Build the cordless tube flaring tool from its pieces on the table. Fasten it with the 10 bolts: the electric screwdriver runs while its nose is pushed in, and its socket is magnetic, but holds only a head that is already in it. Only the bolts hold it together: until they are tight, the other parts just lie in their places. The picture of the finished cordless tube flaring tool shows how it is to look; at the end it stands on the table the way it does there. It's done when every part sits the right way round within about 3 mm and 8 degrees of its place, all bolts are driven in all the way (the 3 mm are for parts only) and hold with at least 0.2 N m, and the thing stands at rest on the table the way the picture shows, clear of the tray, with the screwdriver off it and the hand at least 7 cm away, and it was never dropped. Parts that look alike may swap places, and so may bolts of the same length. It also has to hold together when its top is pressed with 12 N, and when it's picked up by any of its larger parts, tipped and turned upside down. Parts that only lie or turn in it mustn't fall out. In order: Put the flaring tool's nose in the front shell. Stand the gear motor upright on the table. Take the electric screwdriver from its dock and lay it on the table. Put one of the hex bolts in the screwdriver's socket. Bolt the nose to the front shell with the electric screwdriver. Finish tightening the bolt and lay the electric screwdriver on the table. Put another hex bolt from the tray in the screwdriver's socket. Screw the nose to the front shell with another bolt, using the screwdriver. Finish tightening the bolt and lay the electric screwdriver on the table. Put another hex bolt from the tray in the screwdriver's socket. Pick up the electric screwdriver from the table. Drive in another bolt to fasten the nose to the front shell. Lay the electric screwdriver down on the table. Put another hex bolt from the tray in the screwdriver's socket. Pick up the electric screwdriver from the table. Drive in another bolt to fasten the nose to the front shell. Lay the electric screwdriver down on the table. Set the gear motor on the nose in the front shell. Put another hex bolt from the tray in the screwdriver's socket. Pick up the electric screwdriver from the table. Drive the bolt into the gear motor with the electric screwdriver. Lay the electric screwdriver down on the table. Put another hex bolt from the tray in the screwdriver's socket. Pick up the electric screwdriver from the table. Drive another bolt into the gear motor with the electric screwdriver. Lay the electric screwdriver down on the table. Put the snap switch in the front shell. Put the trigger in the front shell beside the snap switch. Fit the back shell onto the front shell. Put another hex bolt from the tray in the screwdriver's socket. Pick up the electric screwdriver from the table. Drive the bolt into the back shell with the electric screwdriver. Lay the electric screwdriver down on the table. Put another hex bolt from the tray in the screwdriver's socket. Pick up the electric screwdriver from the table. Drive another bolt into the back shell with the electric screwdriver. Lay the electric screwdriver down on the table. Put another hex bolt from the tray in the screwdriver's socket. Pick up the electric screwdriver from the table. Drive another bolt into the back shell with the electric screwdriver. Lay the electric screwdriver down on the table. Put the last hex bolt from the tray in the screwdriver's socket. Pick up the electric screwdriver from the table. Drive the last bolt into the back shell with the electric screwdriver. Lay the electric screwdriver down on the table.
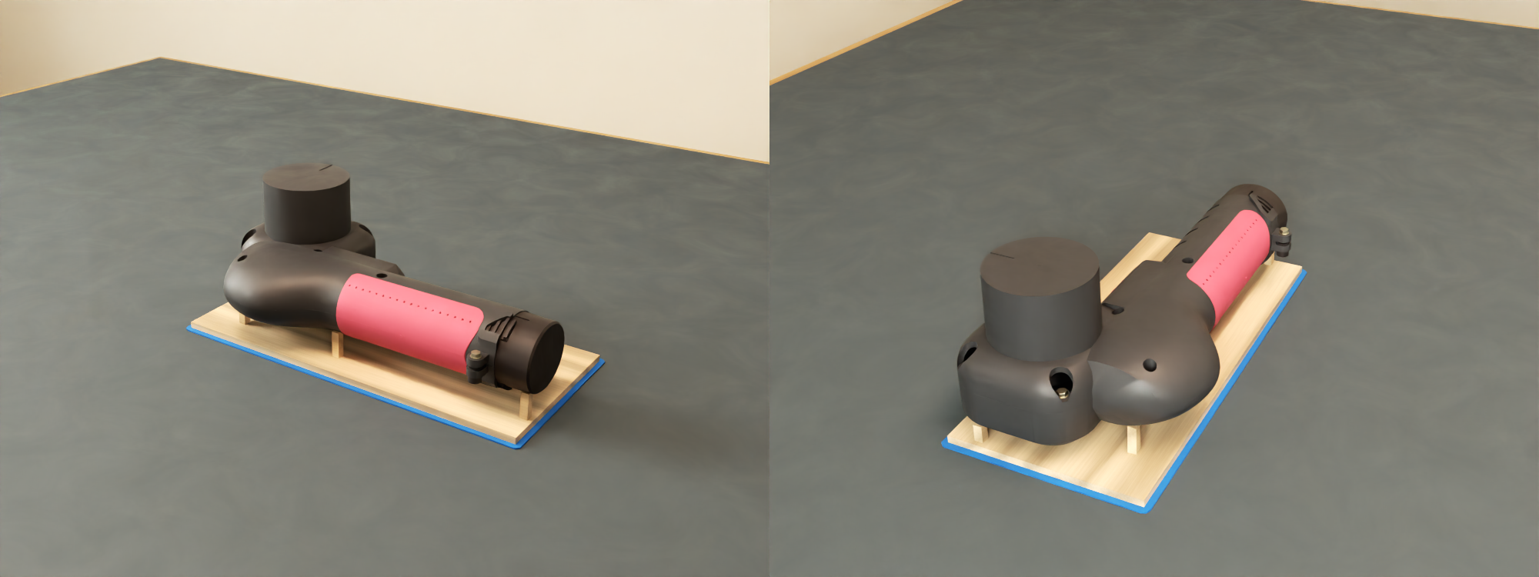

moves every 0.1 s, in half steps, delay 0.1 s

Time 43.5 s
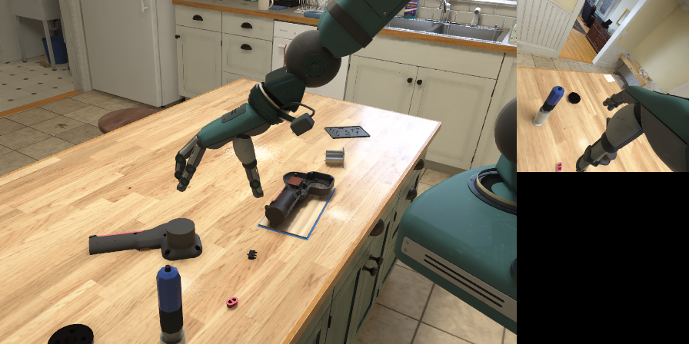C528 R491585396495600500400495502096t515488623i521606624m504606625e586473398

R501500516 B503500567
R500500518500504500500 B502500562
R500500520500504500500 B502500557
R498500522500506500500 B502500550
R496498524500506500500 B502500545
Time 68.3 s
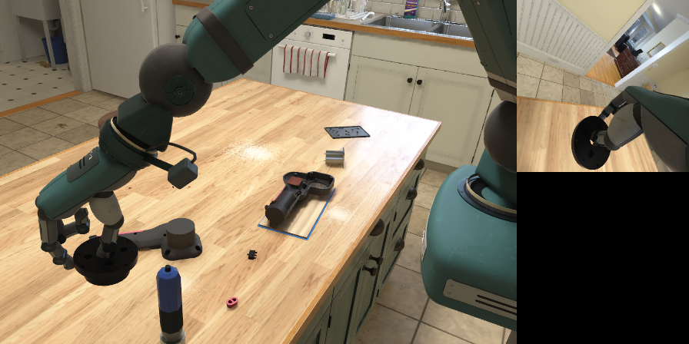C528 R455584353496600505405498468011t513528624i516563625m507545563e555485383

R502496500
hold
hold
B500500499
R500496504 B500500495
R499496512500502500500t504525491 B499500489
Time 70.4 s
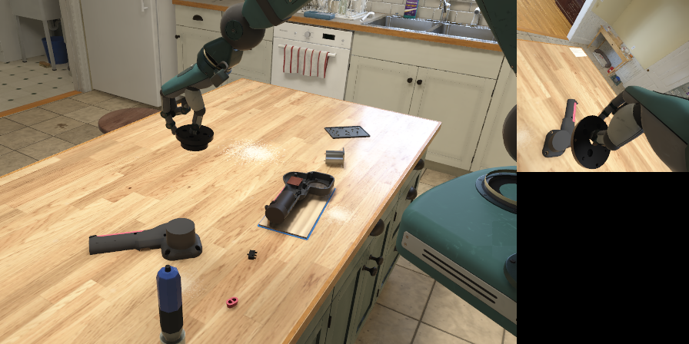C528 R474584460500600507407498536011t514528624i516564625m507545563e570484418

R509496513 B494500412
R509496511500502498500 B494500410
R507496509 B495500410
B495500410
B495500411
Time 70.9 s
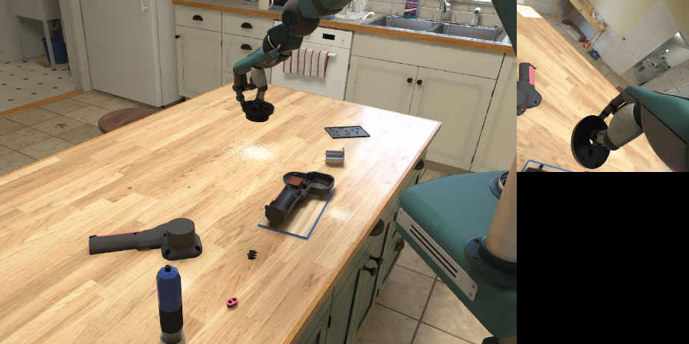C528 R504584497503600506422498563011t514528624i516564625m507545563e581484428

R500496498 B494500412
R498496496 B494500414
R496496496 B495500417
R493496493500498500500 B495500420
R488496495t504525491 B495500423
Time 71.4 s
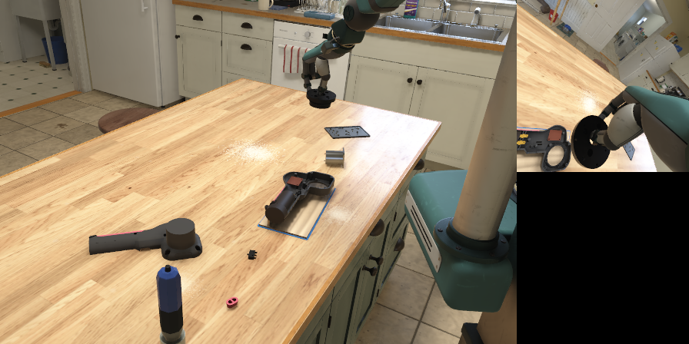C528 R545584523504600505445498583011t514528624i516564625m507545563e597484434

R487496493500498500500 B495500427
R485496493500496500500 B496500432
R481498492 B496500437
R475496492500496500500 B496500442
R473496492500494500500 B496500447
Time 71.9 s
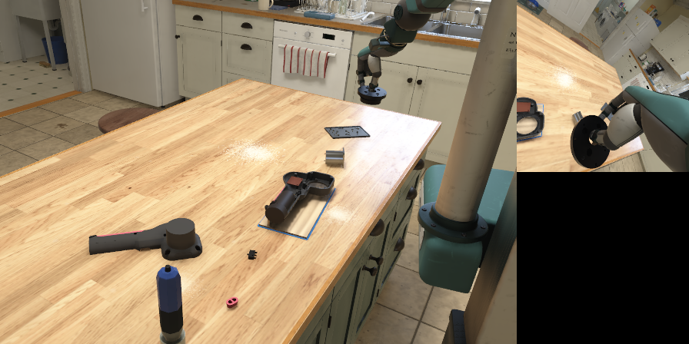C528 R582585535505600504467498594011t515528624i516563625m507545563e612484435

R473496492498494500500 B497500454
R470496493498494500500 B497500460
R466496493500494500500 B498500467
R466496493500494500500 B498500473
R464496493500494500500 B499500480
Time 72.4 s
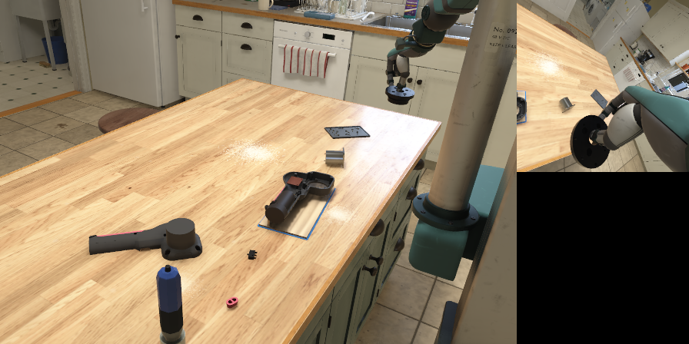C528 R597584536505600504476498597011t515528624i516563625m507545563e617484434

R464498495498494500500 B499500487
R463496493498494500500 B500500494
R463496493500494500500 B504500499
R468494495500494500500 B513500500
R480498498t502525491 B525500501
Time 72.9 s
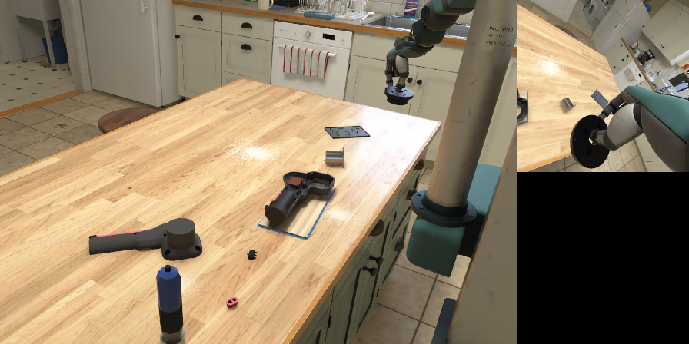C528 R594584536505600504475498597011t516528624i516563625m507545563e616485434

R492500501 B537500502
R494498501500498500500 B548500502
B556500502
B562500501
B567500500
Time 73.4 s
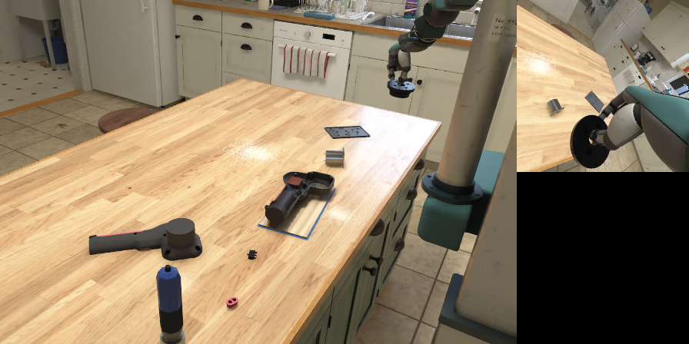C528 R602584553505600504472498596011t515528624i516563625m507545563e626485451

R504498500498502500500 B570500499
B570500499
B567500499
R500494498500500500500 B563500499
B557500499
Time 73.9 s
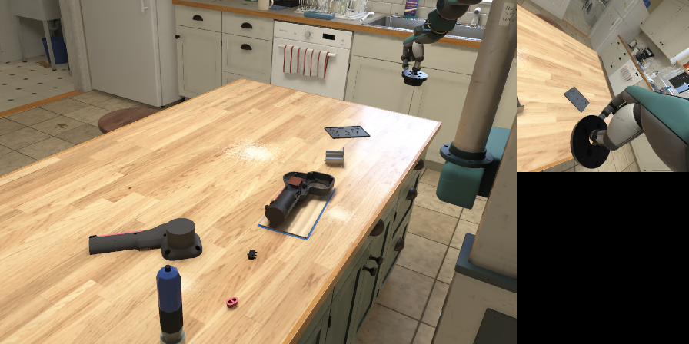C528 R622585586505600503473498596011t515528624i516563625m507545563e647485487

B550500499
B540500500
B529500500
B517500500
hold
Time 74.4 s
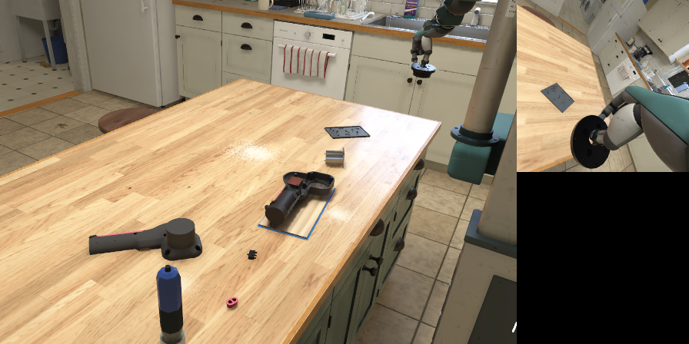C528 R633585604505600503473498596011t515528624i516563625m507545563e656485502

hold
hold
R504496500
hold
hold
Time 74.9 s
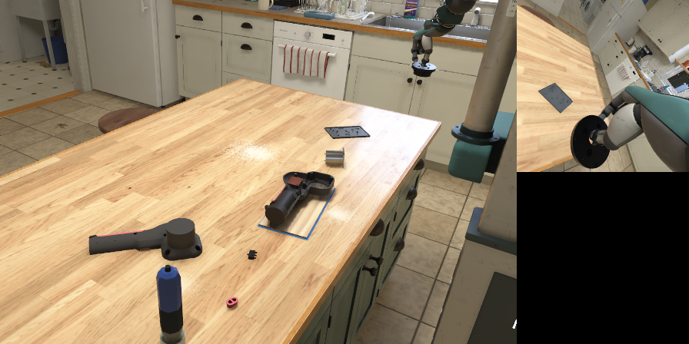C528 R634584605505600503473498596011t515528624i516563625m507545563e657485503

hold
R498496498
hold
R498496498
R500496498
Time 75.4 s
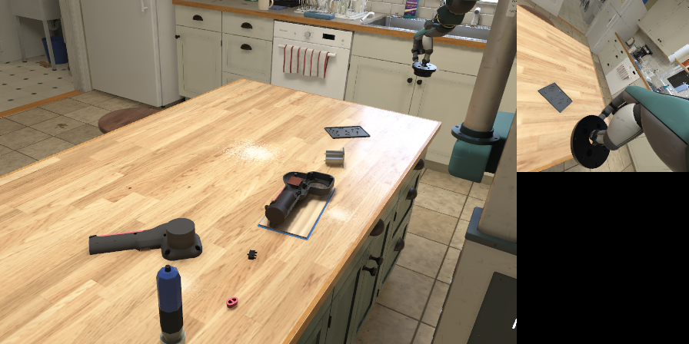C528 R634584605505600503474498596011t515528624i516563625m507545563e657485503

hold
hold
Ri502479492
hold
Ri503479492
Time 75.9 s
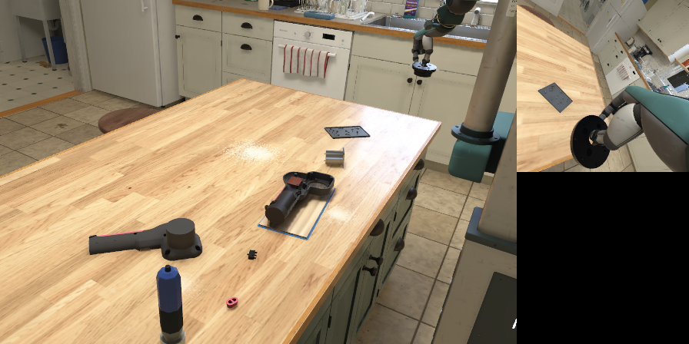C528 R634584605505600503474498596011t515528624i515563625m507545563e657485503

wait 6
R498496500 B500500504
R488496497500498500500 B501500511
R476496494500496500500 B501500519
R466496493500494500500t502525491 B502500526
R465496491498494500500 B502500533
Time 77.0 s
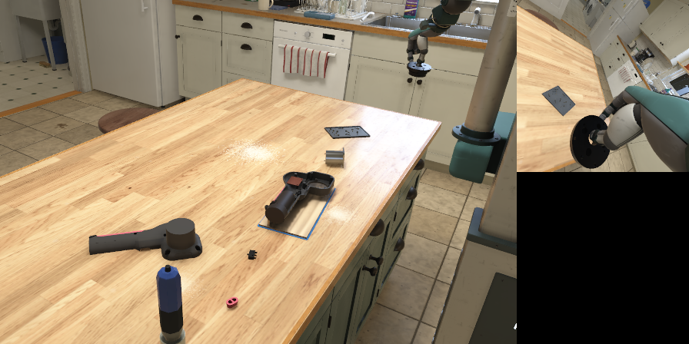C528 R625584604505600504468498595011t515528624i515563625m507545563e653485503

R465496491498494500500 B503500539
R465496489500492500500 B503500545
R465496487500492500500 B503500551
R469496485500494500500 B504500557
R469496485500494500500 B504500562
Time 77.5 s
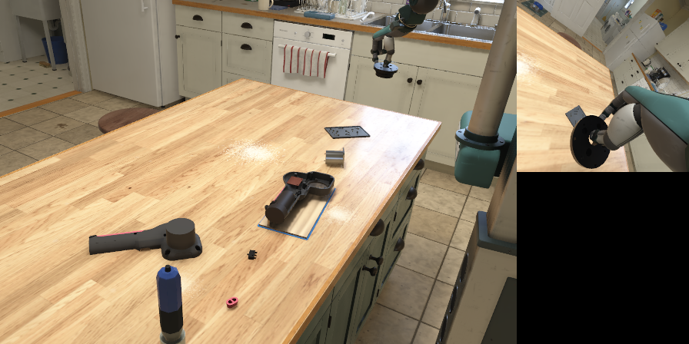C528 R593584595504600505448498586011t515528624i515563625m507545563e641485502

R473496486498494500500 B505500568
R475496484498496500500 B505500572
R478496482500496500500 B505500576
R481498484500496500500t502525491 B505500580
R483496484500496500500 B505500583
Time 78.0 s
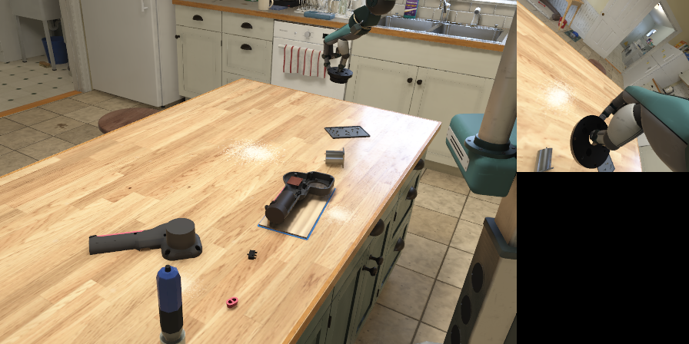C528 R553584571502600505425498567011t515528624i515563625m507545563e626485497

R485496485500496500500 B506500585
R489496485 B506501587
R493496487500498500500 B506501589
R495496490 B506501590
Rt502525491 B506501589
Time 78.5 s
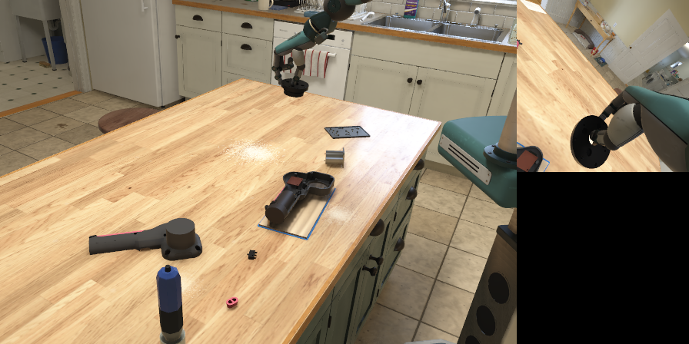C528 R518584531500600506408498538011t515528624i515563625m507545563e612486486

B506500589
B506500588
R502496500 B506500587
R502496504 B506500585
R503496508 B506500582
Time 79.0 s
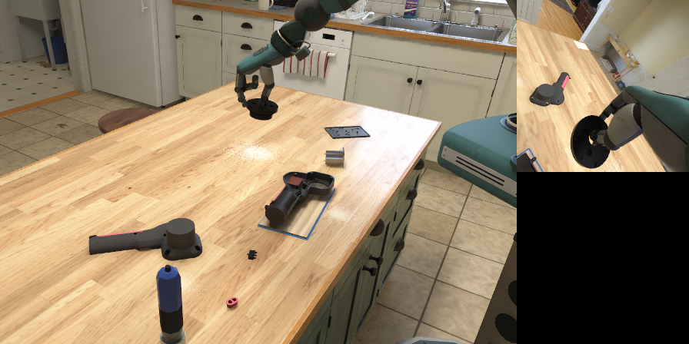C528 R499584486498600505400498507010t514528624i515563625m507545563e603486473

R505496512500502500500 B505500578
R505496516 B505500575
R503496516500504498500 B505500571
R500496520500504498500 B505500566
R500496524500504500500 B504500561
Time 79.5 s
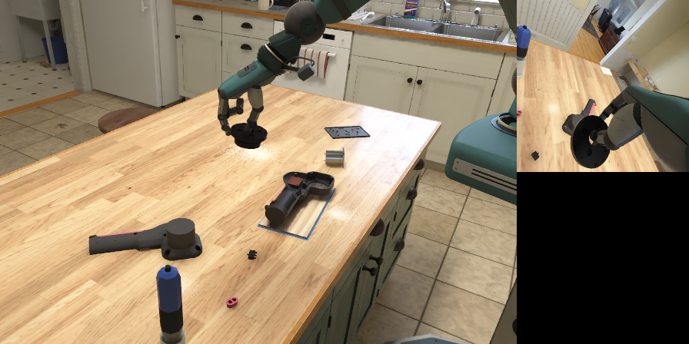C528 R495584448497600505402498482010t514528624i515563625m507545563e598485461

R500496526500504500500 B504500555
R499494530500506500500t502525491 B503500549
R495496534500506500500 B503500543
R495496534500506500500 B502500536
R495496534500506498500 B502500529
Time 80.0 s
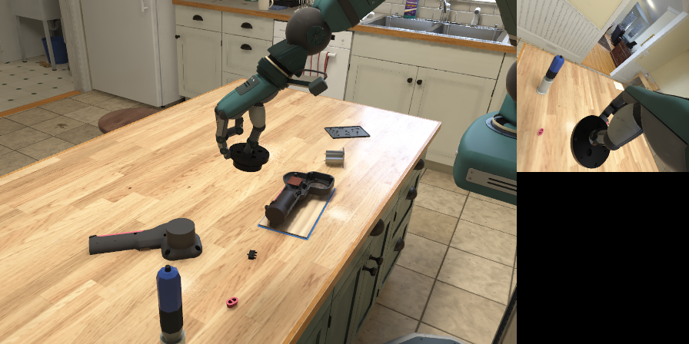C528 R496584426496600504405498469010t514529624i515563625m507545563e597485454

R495496538500506498500 B502500522
R493496537500506500500 B502500515
R492496539500506500500 B501500508
R493496537500506500500
R495496534500506500500
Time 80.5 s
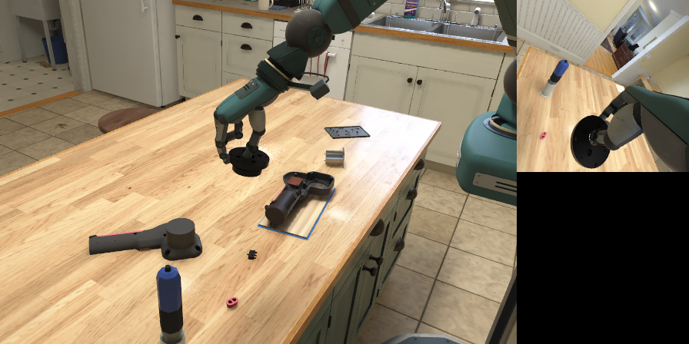C528 R496584426496600505405498469010t514529624i515563625m507545563e596485455

R496496526
R499496516500502498500t502525491
hold
hold
R500496502500500500500
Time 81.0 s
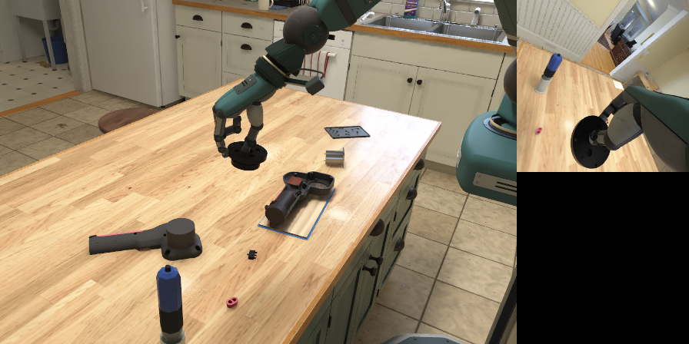C528 R495584431497600505404498472010t514529624i515563625m507545563e596485456

hold
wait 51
R504490504
R507474515500502500500
R515468535500506500500
R525486560500512498500
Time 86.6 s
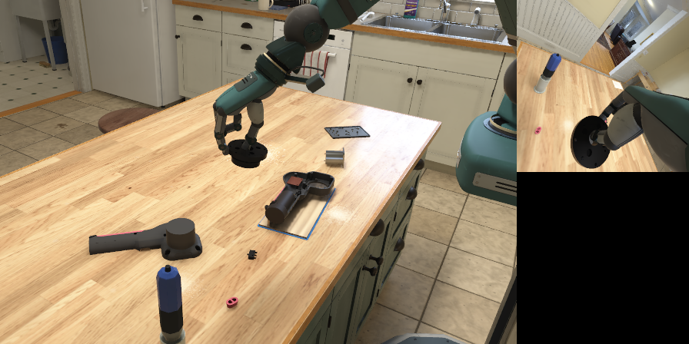C528 R496582433496600505404498473010t514529624i515563625m507545563e599483457

R531512579500516498500
R532532587500518498500
R532540587500518498500
R532540587500518498500
R534540587500518498500
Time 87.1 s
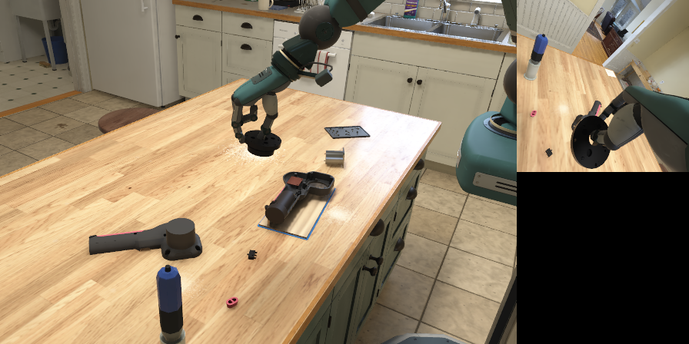C528 R504588452498600504401498487010t514529624i515563625m507545563e602481463

R538542588500518498500
R542544586500520500500i504479493
R542544588500520500500
R542544588500520498500
R544542586500520498500i502479492
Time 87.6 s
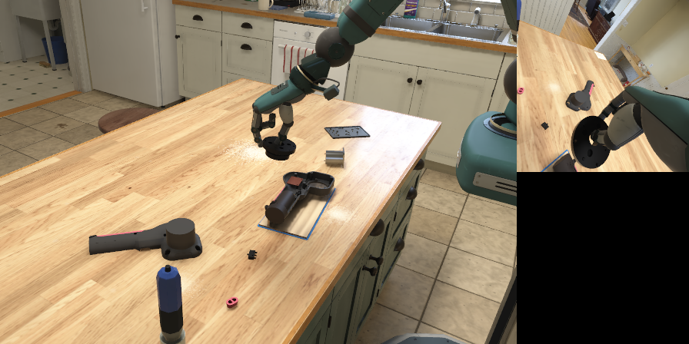C528 R514599474498600504400498504010t513529624i517564626m507545563e601481470

R547540584500520498500t504524491
R549542585500522498500
R549546583500522498500
R547546581500522498500
R547546579500522500500
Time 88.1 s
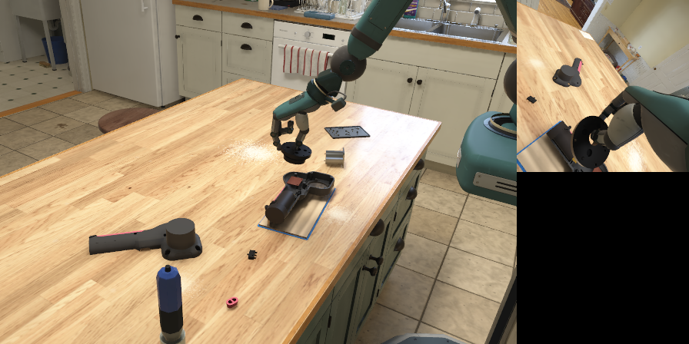C528 R524610492500600503402499521010t513529624i515564625m507545563e599483476

R547546579500522500500
R545550578500522498500
R543552578500522498500
R543552578500522500500
R545552576500522500500
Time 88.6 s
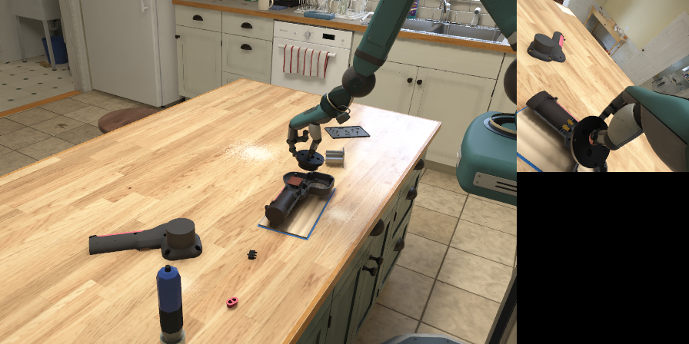C528 R537625513500600502409499541010t514529624i515564625m507545563e592491491

R542552570500520498500
R533550555500516498500
R525542540500512500500
R516534528500508500500
R510522519
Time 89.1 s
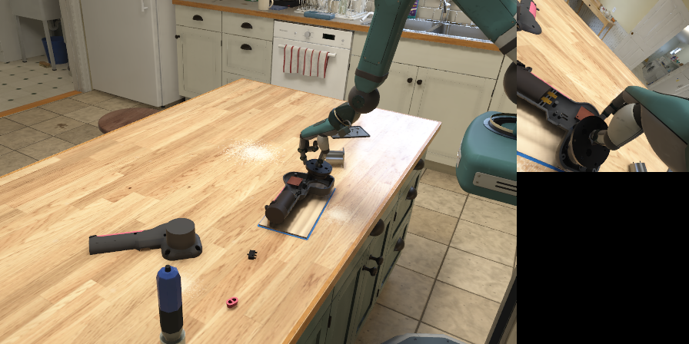C528 R544637525500600501416499554010t514529624i515564625m507545563e589499501

R505510510500502498500
hold
R502502500500500500500t502511496i502486494
hold
R500500500
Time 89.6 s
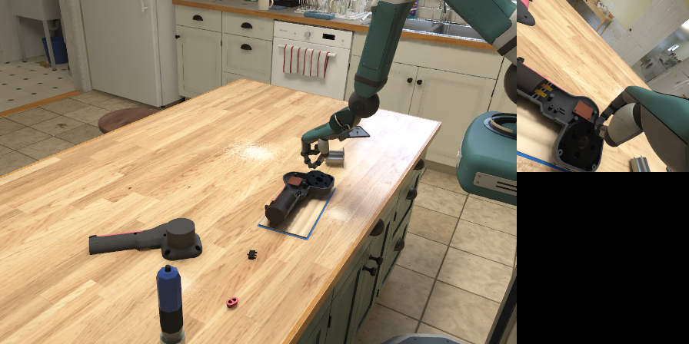C528 R546641528501600501417500555000t515543619i517552622m507545563e587502503

Rt503512496i503486494
R500498500t503513495i503485493
Rt503514495i503484493
hold
hold
Rt503515494i503483492
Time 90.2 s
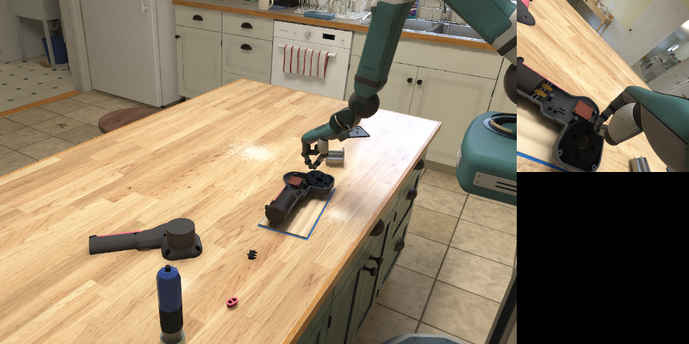C528 R546641528501600502417500555000t515542621i517551623m507545563e588502503

R500500502t503516494
R500500500i503482492
hold
Rt503517493i504481491
Ri503481490
Rt503518492i504480490
hold
R500500502
R500502504
R499502506
R500502504
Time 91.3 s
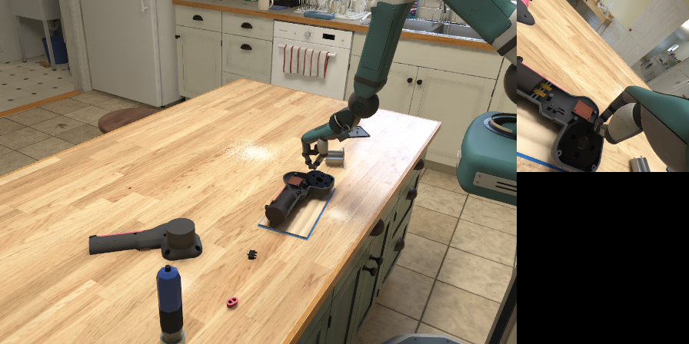C528 R545641529501600502417500555000t514542622i517550624m507545563e587502503

hold
R500500500500500500500
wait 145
R504494498502500502500t503513495i503485493m500500501
R507486495t502499500i500501499m500499505
R509490493509498511500t501485502i498516501m500499510
R509502491516496520500t500482502i498519501m500499506
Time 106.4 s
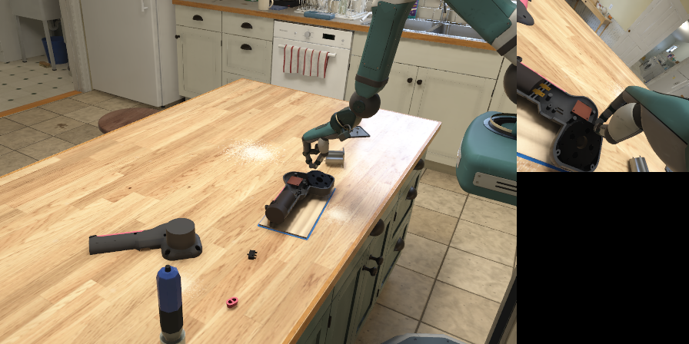C528 R546639528499600503417498555000t515541622i517552624m507544566e588501503

R511512489520496526500t500484502m500500503
R511514489522496528500t500492501m500500502
R511512489520498524500
R509510491516498520500
R507508493513498515500m500500502
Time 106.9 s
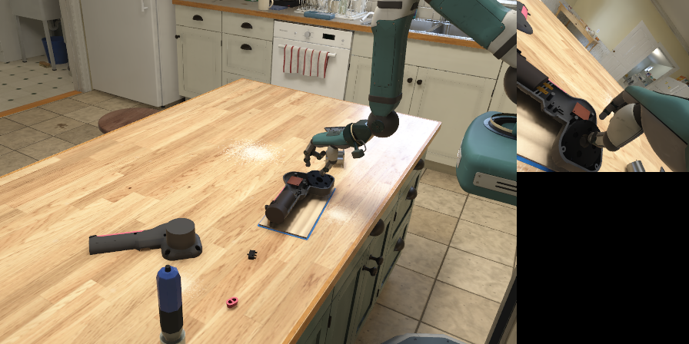C528 R548641526478596520418471550018t515523625i515570625m507543572e582512507

R507508495509498513500
R504506496505500507500
hold
hold
hold
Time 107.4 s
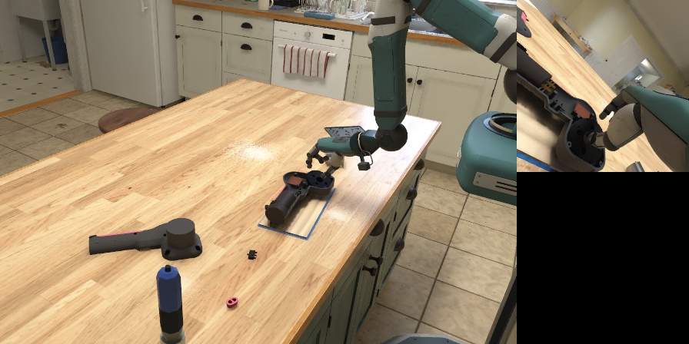C528 R549642525471592525420463547018t515523625i515570625m507543574e579517508

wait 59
R498504502
R494510503
R493516505
R494516503
R496516504
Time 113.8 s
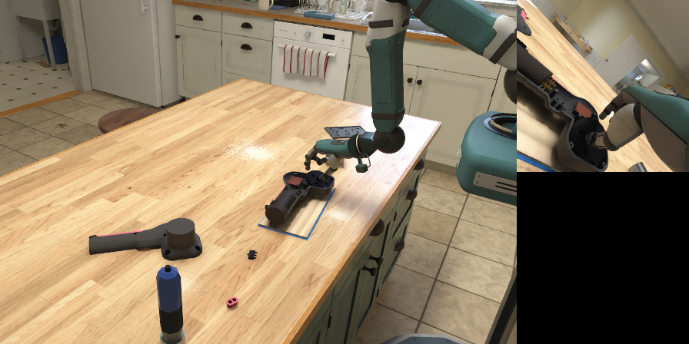C528 R548645526472593525420463547018t515523625i515570625m507543574e579518509

R498514504
R498514504
R498512502t501497500
R500510500t501496500
Rt501495500
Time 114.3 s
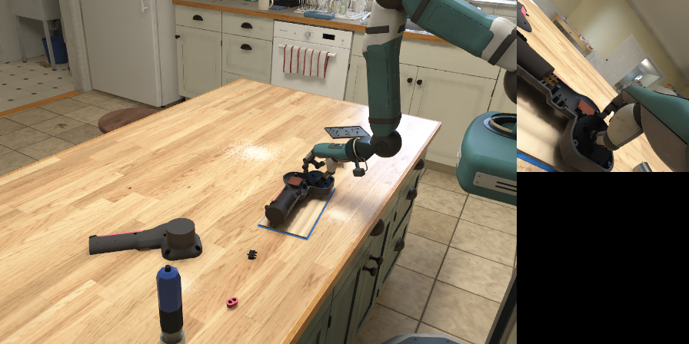C528 R547648527472593525420463547015t514527624i515570625m507543574e577522510

Rt501493501
Rt501499501i500496500
Rt500500501
Rt500501501i500496500
R500502500t501501500i501496499
Rt502510497i502487496m500500498
Rt503520493i504478493m500500497
Rt503522492i504477492m500500497
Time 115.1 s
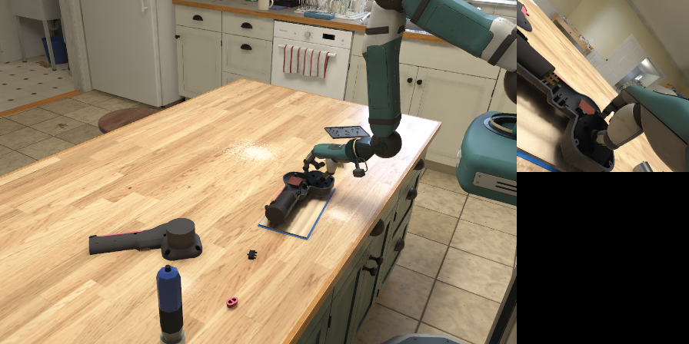C528 R547648527472593525420463547011t515529624i515568625m507543574e577522510

Ri503477492m500500497
Rm500500497
Rm500500497
Rm500500497
Ri504477492m500500497
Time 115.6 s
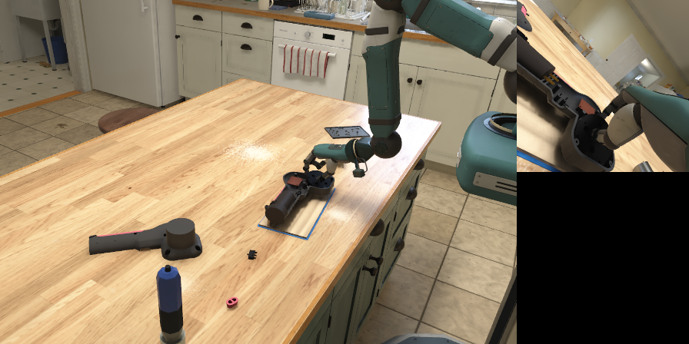C528 R547648527471592525420463547009t515531623i515567625m507543568e577522510

Rm500500497
Rm500500497
Rm500501498
Rm500501498
hold
Rm500501499
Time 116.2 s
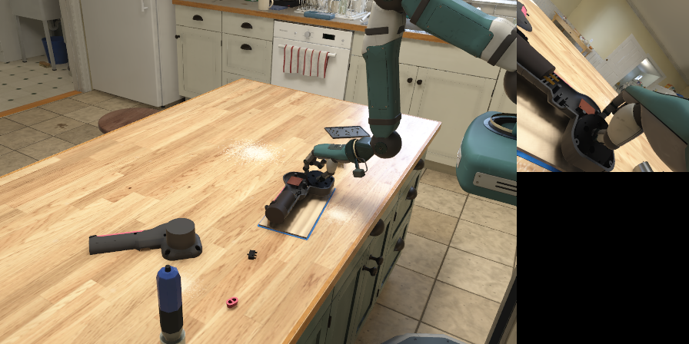C528 R547648527471592525420463547010t515531623i515567625m507545563e577522510

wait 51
Rt503521493
hold
hold
hold
hold
hold
hold
R500498500
R500494502496500496500
R498492504493502493500
R498492504491502491500
R498490504489502489500t503523492i503479493
R498490504489502489500
